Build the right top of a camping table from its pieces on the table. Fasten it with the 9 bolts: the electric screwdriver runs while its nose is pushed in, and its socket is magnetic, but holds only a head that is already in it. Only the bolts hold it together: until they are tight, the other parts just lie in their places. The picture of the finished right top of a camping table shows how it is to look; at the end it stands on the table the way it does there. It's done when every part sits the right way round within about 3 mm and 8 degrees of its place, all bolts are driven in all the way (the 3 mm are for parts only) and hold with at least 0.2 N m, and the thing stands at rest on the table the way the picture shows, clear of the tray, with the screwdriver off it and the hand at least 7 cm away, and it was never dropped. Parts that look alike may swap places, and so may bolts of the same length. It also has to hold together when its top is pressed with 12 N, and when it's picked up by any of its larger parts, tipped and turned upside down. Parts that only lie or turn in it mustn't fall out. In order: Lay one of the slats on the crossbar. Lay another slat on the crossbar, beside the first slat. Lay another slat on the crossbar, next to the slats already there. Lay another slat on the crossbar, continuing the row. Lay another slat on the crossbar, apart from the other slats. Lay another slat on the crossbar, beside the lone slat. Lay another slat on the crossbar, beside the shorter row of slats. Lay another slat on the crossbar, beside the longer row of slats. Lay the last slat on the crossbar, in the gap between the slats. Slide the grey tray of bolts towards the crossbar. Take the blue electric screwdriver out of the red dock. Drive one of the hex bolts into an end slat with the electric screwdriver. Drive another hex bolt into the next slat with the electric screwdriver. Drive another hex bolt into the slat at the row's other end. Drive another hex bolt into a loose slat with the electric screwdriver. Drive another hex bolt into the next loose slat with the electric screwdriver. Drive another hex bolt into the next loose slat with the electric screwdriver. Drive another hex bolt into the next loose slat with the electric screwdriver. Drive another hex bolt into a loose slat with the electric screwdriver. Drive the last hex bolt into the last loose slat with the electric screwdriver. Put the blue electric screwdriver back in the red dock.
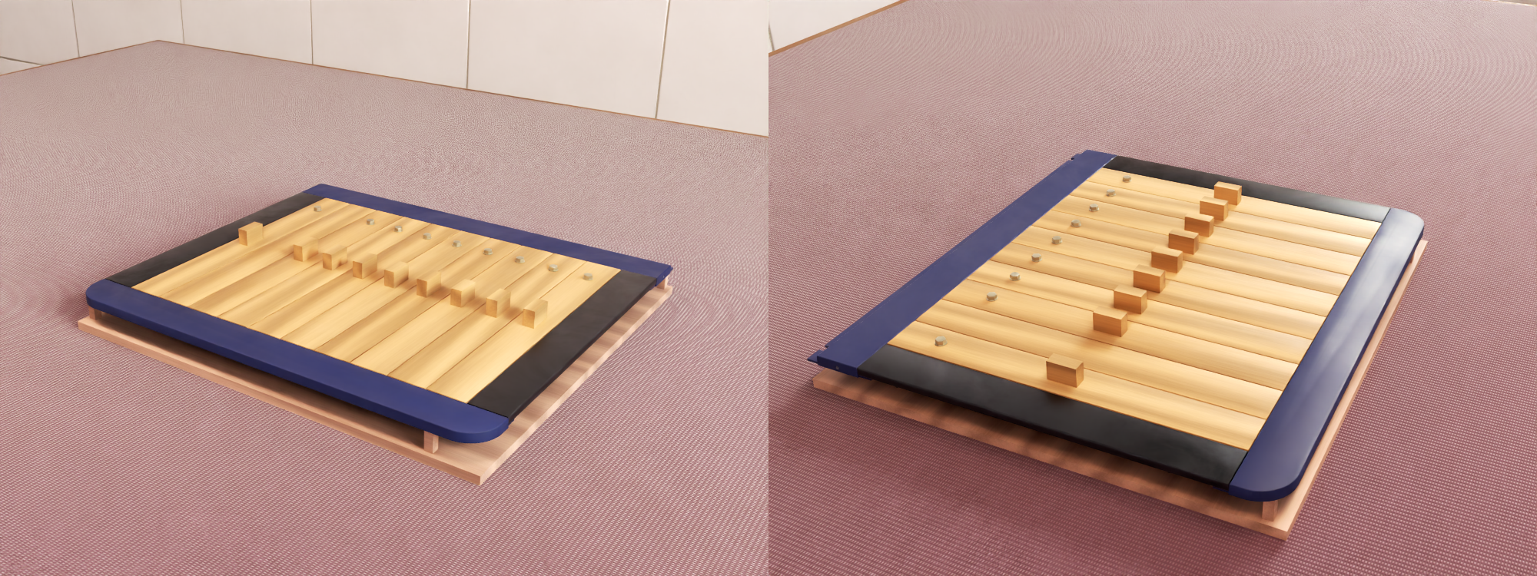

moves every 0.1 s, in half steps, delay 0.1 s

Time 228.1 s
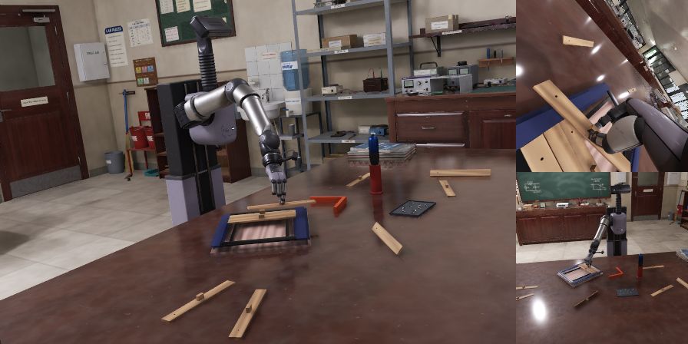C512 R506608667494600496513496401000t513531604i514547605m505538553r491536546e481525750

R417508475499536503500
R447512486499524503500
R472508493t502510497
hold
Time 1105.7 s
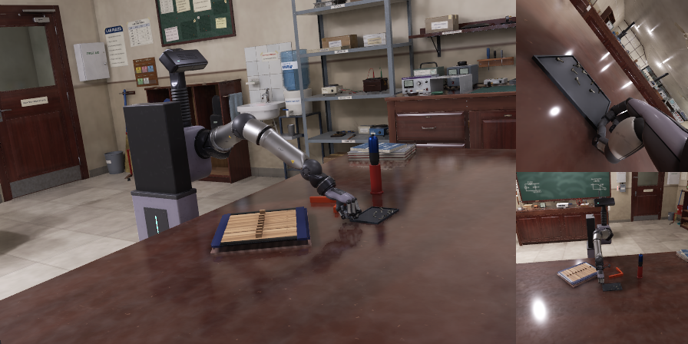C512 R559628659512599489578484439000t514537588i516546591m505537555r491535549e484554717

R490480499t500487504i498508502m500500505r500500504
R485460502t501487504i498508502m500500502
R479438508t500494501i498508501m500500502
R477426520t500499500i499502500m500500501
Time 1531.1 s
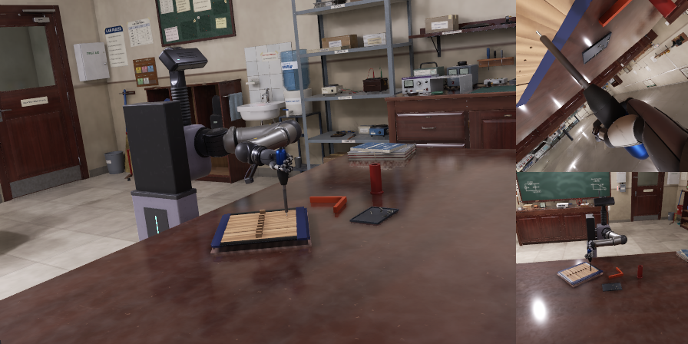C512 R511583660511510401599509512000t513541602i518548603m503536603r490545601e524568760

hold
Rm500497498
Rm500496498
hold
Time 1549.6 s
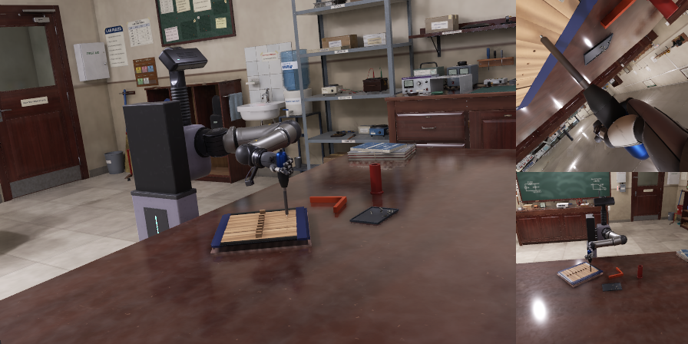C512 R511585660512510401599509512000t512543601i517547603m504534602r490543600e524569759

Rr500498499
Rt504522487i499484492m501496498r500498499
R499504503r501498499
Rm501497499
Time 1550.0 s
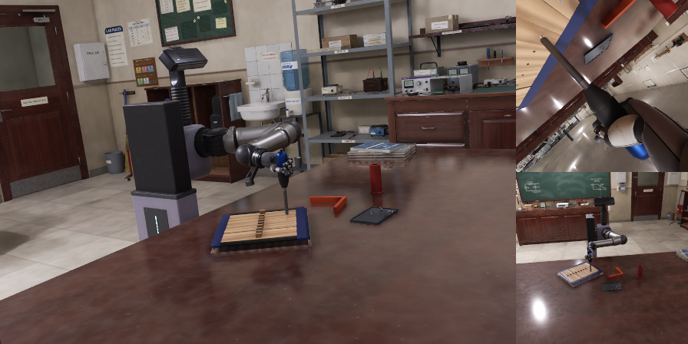C512 R511586660512511401599509512000t512544601i518546602m504534602r490541599e524569759

Rm500498499
R500504500i499484492m500498500
Rm501497499
R500506500m501491494
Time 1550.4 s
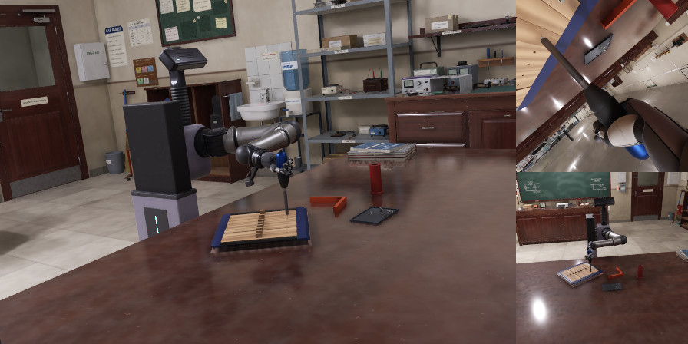C512 R511586660512510401599509513000t514543601i518548603m505534602r491540599e524569759

Rm501492495
R499504503m500499500
Rt505521488r500499499
hold
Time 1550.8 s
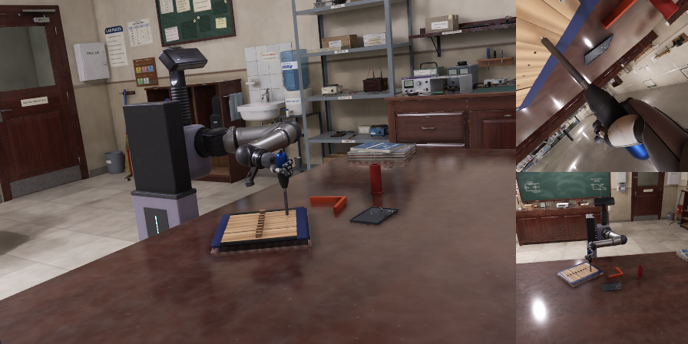C512 R511586660512511401599509512000t512544600i518546602m504533601r491540599e524569759

R501504502m500497499
Rt504520488m500497498
hold
R498506501
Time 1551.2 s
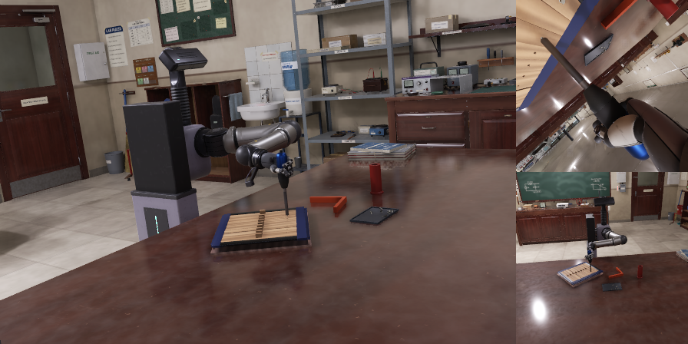C512 R511586660512510401599509512000t513544601i519547603m504533601r491539598e524569759

hold
R498504501t505520489m500497499
Rr500499499
R501504502
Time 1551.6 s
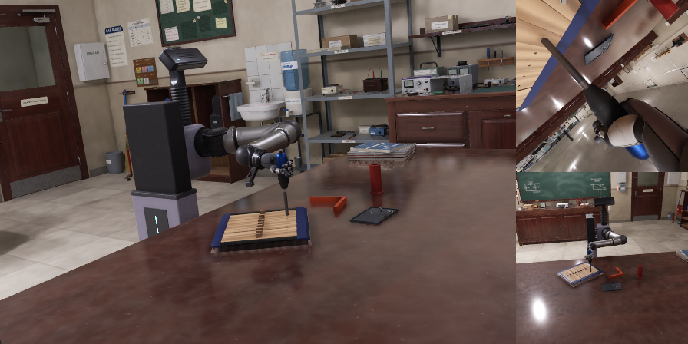C512 R511586660512510401599509513000t513544601i519547603m504533601r491539598e524569759

R501506502t505520488
hold
Rm500498499
Ri498484491
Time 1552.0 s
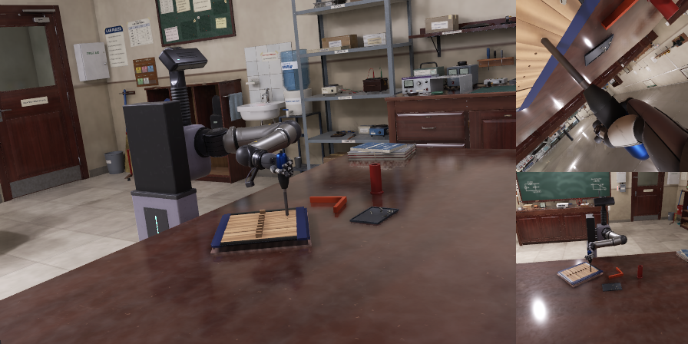C512 R511586660512510401599509512000t513544601i519546603m504533601r491539598e524569759

hold
hold
Rm500498500
R498504501
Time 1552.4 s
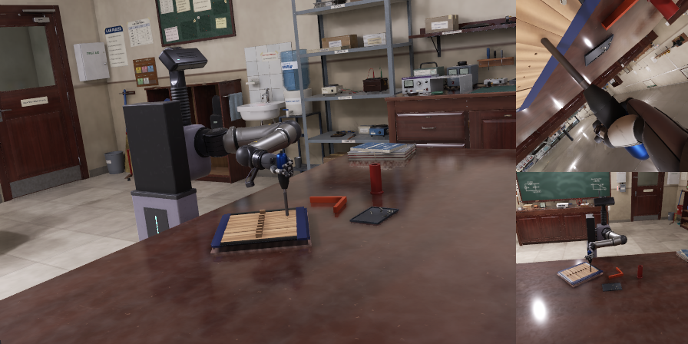C512 R511587660512510401599509513000t513544600i519546602m504533601r491539598e524569759

R498506501
hold
Rt506520488
hold
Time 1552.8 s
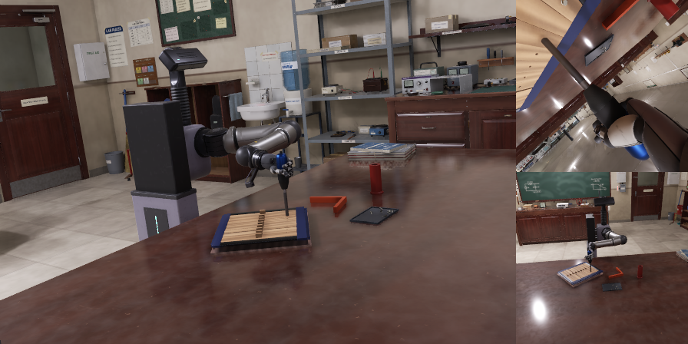C512 R511587660512510401599509513000t513544600i519546602m504533601r491539598e524569759

Rm500499500
hold
Ri498484491
hold
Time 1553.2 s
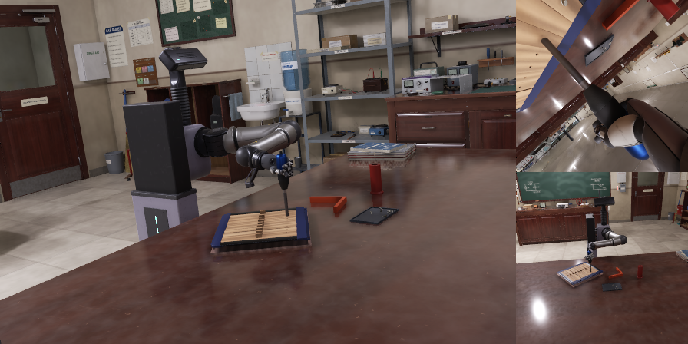C512 R511587660512510401599509513000t513544600i519546602m504533601r491539598e524569759

hold
hold
Rt506521488
Re502578503
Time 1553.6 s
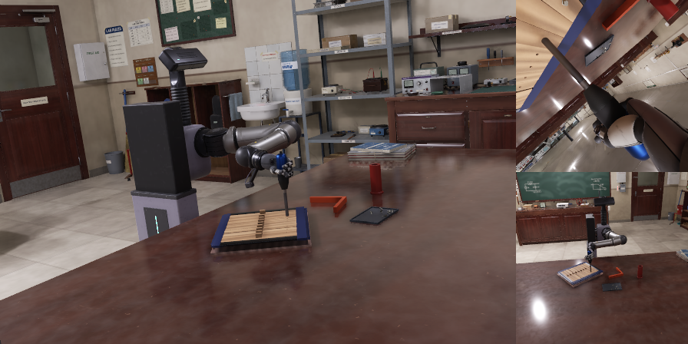C512 R511587660512511401599509513000t513544600i518546602m504533601r491539598e524569759

Ri498483491
Rm500500501r500499499
hold
hold
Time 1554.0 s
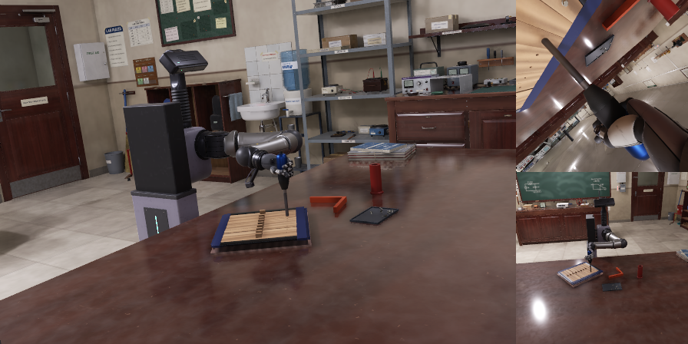C512 R511587660512511401599509513000t513544601i518546602m504533601r491538597e524578759

hold
hold
Rt507521488
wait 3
R501500502t506516491i498485492m500502502r500501501
R501494502t506513494i498487494m500503503
R501488502t505511496i498489495r500502501
R498484501t504510496i498490495
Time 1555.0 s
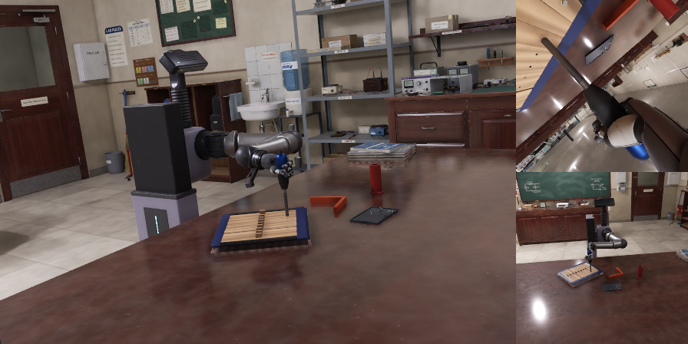C512 R511587660512511401599509512000t513543601i519547602m504533601r491539598e524578759

R499478503t503510496m499504503
R499470503i500490495r500501500
R499470505t503510496i500490496r499505503
R499480503t503509496i500491496
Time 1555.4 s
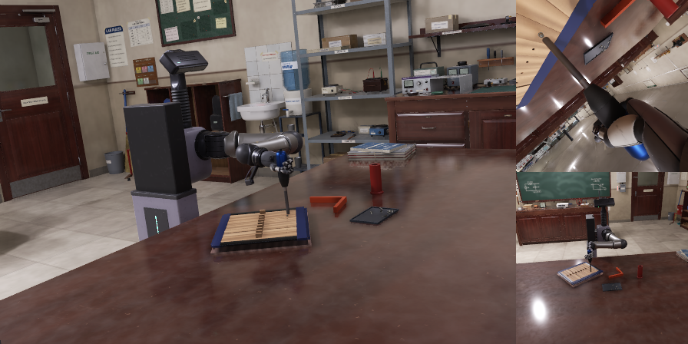C512 R511584659512510401599509512000t513542602i517548603m504535603r491540598e524579759

Ri500492497
Rt503508497m500502501
Rm500501500
Ri499492497
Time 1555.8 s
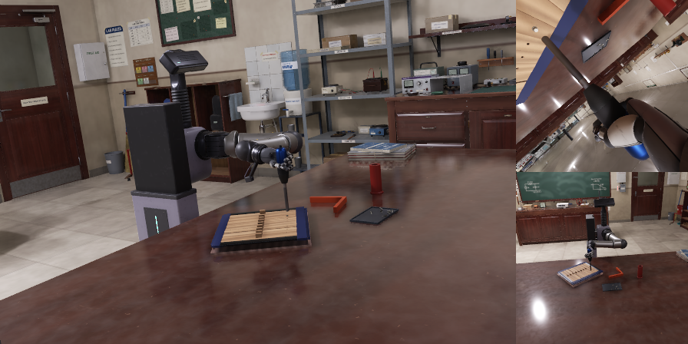C512 R511582659511510401599509512000t513542601i518548603m503536604r490545601e524578759

Ri499493497
hold
hold
Rt502507497
Rm500499500
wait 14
Rm500499499
hold
Rt501507498
hold
hold
hold
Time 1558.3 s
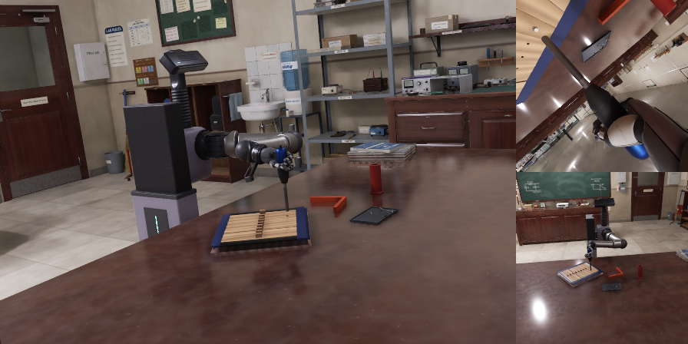C512 R511582659511510401599509512000t513542602i518548603m503536603r490545601e524578759

Rt502508497
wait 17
Rm501498500
hold
Rm501498499
Rm500496498
Rt501508497m500495497
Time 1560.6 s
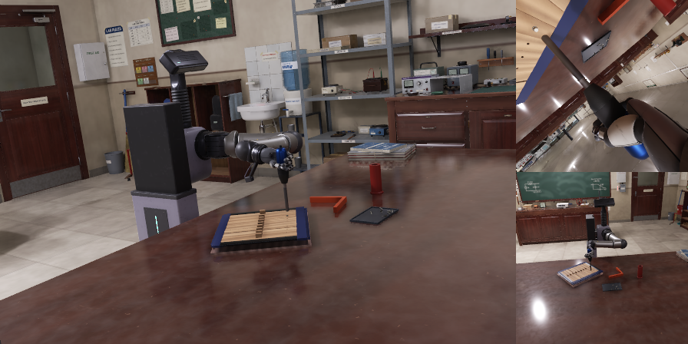C512 R511582659511510401599509512000t514541602i518548603m504536604r490545601e524578759

Rm500496498
Rm500498499
Rm500498498
Rm501499500
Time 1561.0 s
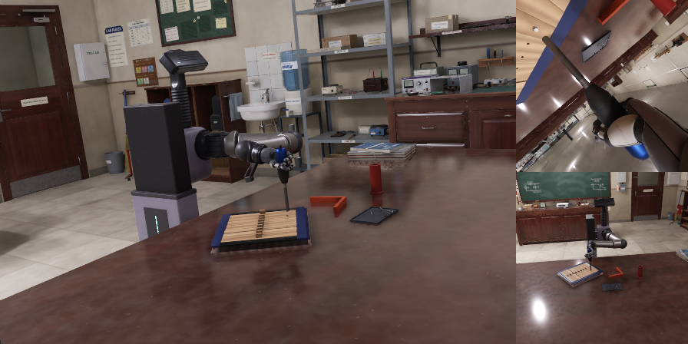C512 R511582659511510401599509512000t513541602i518548603m503535603r490545601e524578759

Rm501500500
Rm501499500
Rm500496498
Rm500495497
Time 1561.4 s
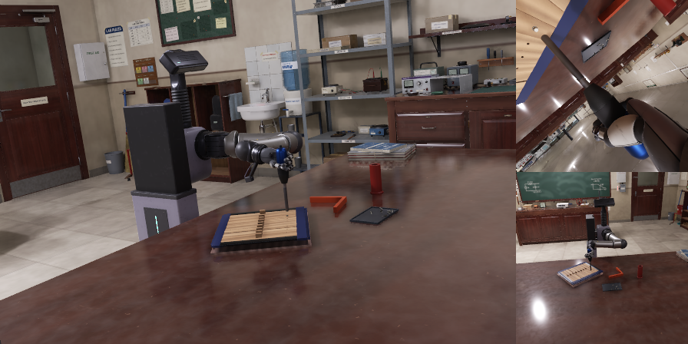C512 R511582659511510401599509512000t514541602i518548603m504536603r490545601e524578759

Rm500496498
Rm501498499
Rm500497498
Rm501498499
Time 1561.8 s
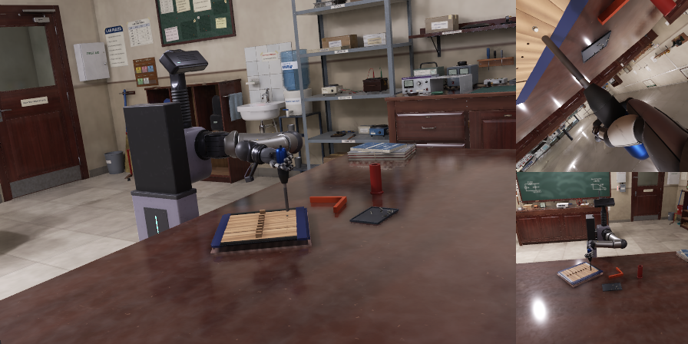C512 R511582659511510401599509512000t514541602i518548603m504536603r490545601e524578759

Rm500497498
Rm500499499
Rm500497499
Rm501500500
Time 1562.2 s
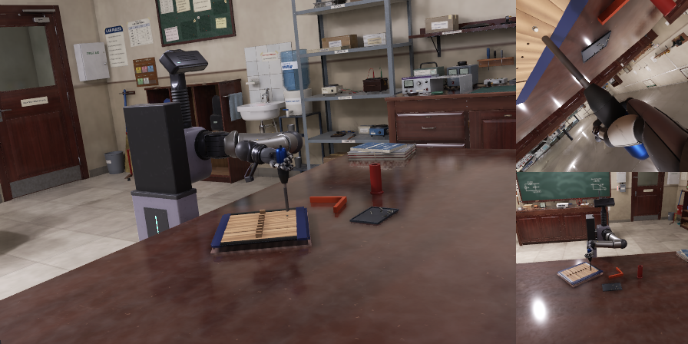C512 R511582659511510401599509512000t513541602i518548603m503535602r490545601e524578759

hold
Rm501499500
Rt501508497m500496498
hold
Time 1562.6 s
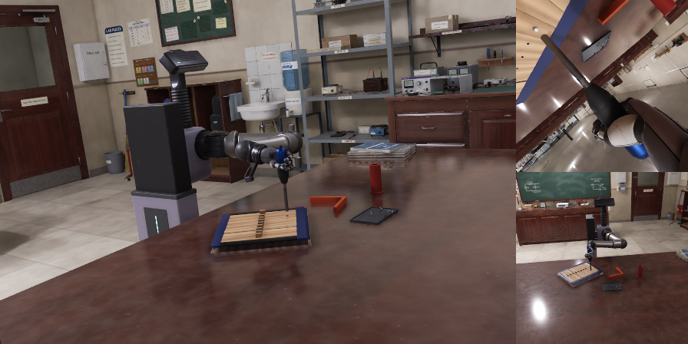C512 R511582659511510401599509512000t514541602i518548603m504536603r490545601e524578759

hold
Rm501499500
hold
hold
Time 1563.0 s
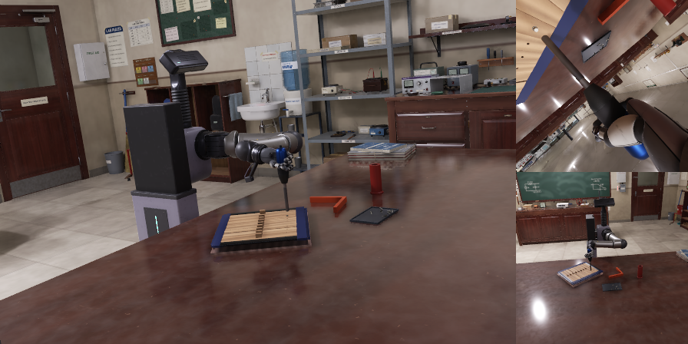C512 R511582659511510401599509512000t513541602i518548603m504536603r490545601e524578759

Rm500496498
Rm500495497
Rm500496498
Rm501498499
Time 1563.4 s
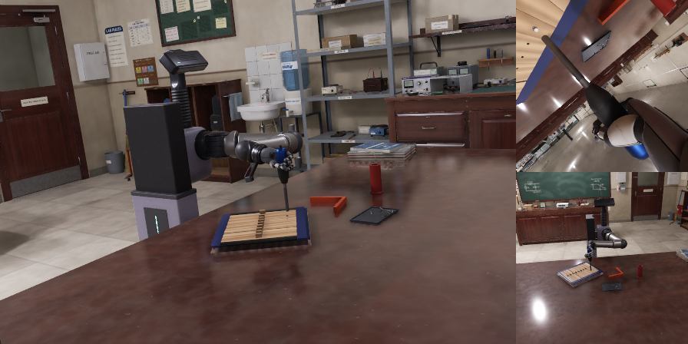C512 R511582659511510401599509512000t514541602i518548603m504535603r490545601e524578759

Rt500509496m500497498
Rm501498499
Ri499493498m500497498
hold
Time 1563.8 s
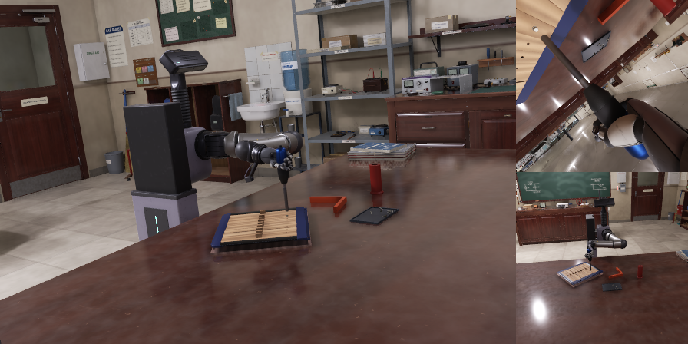C512 R511582659511510401599509512000t514541602i518548603m504536603r490545601e524578759

Rt500508497m500496498
Rt501508497i499492497m501499500
hold
Rm500496498
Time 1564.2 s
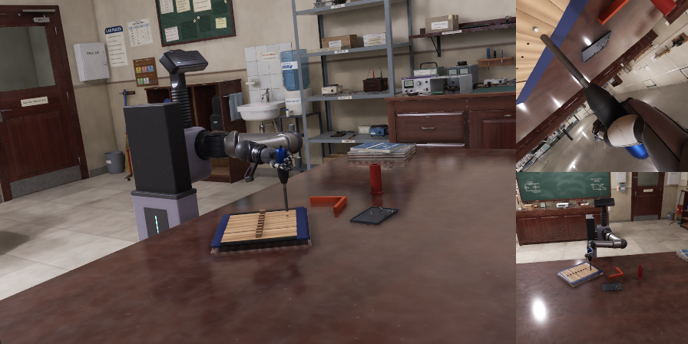C512 R511582659511510401599509512000t514541602i518548603m504536603r490545601e524578759

Rm500495497
hold
Rt500509496
Rm500498498
Rm500498499
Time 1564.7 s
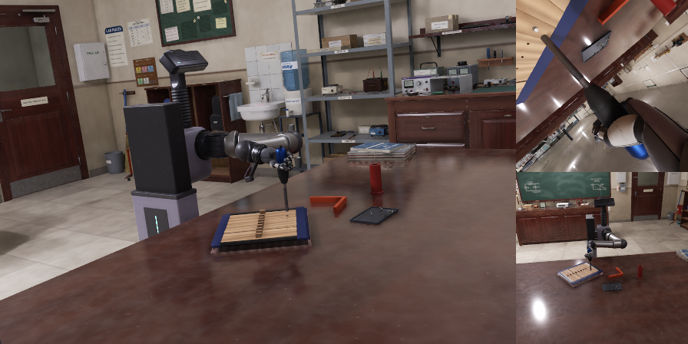C512 R511582659511510401599509512000t514541602i518548603m504535602r490545601e524578759

Rm500499500
Rt501508497m500500501
hold
Rm501499499
Rm501498499
hold
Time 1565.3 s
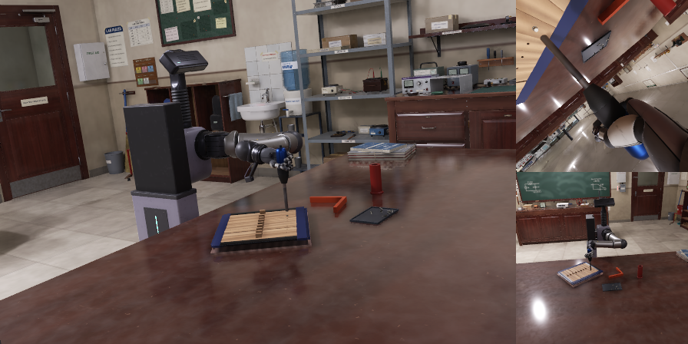C512 R511582659511510401599509512000t513541602i518548603m504536603r490545601e524578759

Rm500496498
Rm500496497
Rt499509496
hold
Rm500499499
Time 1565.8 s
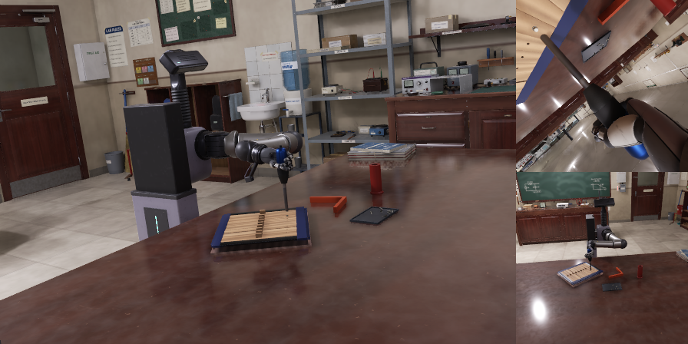C512 R511582659511510401599509512000t514541602i518548603m504534602r490545601e524578759

Rm500499500
Rm500500501
Rt500508497
hold
Rm500499499
hold
Rm500499500
Rm500500501
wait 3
Rm500499499
hold
hold
Rm500500501
hold
